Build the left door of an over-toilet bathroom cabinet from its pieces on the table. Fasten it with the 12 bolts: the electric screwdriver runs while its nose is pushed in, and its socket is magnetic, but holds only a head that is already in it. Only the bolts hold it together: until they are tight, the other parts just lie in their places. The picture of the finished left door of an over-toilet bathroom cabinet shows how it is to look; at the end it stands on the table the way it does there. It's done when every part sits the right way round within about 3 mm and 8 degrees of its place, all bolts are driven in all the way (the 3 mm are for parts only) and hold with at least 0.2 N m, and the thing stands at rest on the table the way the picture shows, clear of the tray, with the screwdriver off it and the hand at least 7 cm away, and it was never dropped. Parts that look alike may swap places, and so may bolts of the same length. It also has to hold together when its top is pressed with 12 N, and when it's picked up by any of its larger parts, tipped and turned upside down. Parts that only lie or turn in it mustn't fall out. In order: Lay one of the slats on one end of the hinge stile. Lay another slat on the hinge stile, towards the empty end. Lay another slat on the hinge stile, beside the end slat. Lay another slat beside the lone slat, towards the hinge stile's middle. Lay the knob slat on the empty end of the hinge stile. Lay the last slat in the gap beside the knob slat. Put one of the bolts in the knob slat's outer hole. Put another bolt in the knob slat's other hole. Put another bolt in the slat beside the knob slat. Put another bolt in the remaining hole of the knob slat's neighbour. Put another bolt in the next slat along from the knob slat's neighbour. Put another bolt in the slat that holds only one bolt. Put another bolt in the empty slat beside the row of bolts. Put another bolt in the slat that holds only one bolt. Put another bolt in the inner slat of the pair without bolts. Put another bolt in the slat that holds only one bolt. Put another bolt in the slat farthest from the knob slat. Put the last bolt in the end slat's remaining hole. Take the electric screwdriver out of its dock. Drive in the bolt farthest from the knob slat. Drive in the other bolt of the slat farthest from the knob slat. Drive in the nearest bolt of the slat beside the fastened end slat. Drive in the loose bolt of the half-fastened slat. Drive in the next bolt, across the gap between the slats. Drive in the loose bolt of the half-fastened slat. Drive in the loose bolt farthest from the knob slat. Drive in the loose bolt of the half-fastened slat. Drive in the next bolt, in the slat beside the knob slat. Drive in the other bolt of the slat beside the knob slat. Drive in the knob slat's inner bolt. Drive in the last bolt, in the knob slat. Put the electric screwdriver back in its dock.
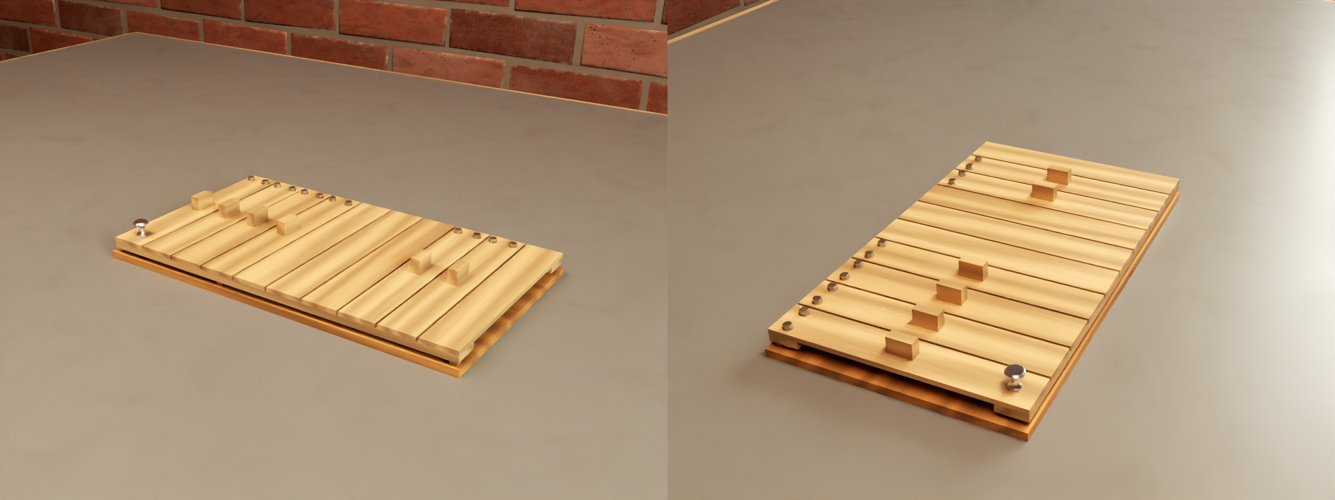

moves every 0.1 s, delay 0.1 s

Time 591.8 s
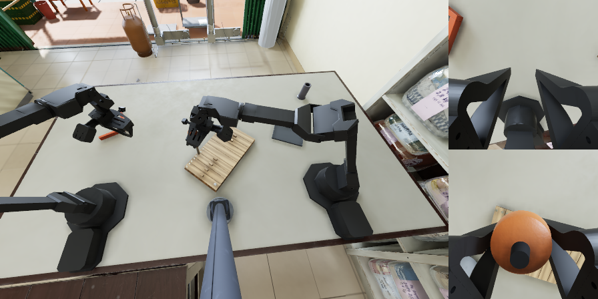C560 R471632337469595509522498597037 L406629341507600502594494465034 E494560

hold
hold
hold
hold
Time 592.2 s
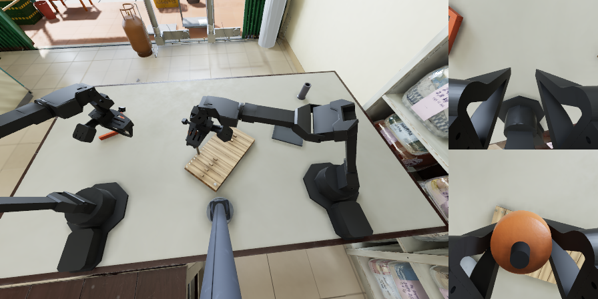C560 R471632337469595509522498597037 L406629341507600502594494465034 E494560

hold
hold
hold
hold
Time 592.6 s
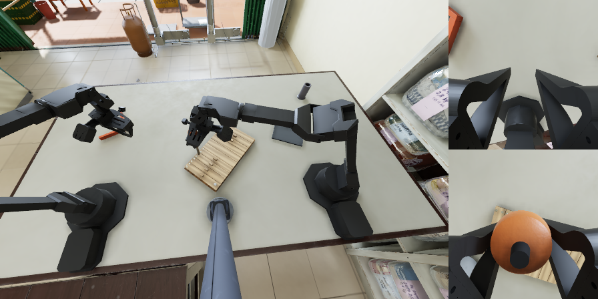C560 R471632337470595509522498597037 L406629341507600502594494465034 E494560

hold
hold
hold
hold
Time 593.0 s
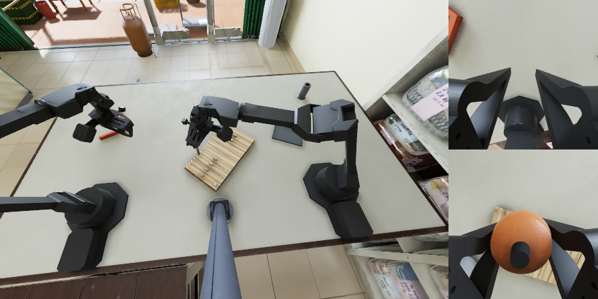C560 R471632337470595509522498597037 L406629341507600502594494465034 E494560

hold
hold
hold
hold
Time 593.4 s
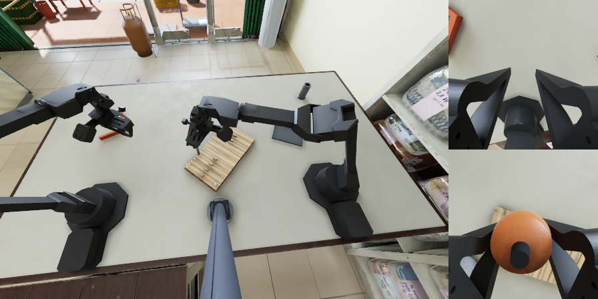C560 R471632337470595509522498597037 L406629341507600502594494465034 E494560

hold
hold
hold
hold
